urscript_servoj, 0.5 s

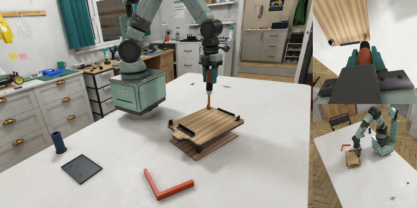R joints -34 26 -27 120 19 38 103, 395 55 236, 0 0 -100, -95 31 0, 34. Camera 717 -763 517, -57 71 -41, 80 59 -8
servoj([-0.5998, 0.4587, -0.4712, 2.0905, 0.3331, 0.6621, 1.7958])
rq_move(162)

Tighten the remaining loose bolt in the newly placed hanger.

servoj([-0.5883, 0.4724, -0.4603, 2.0954, 0.3476, 0.6435, 1.7816])
rq_move(189)
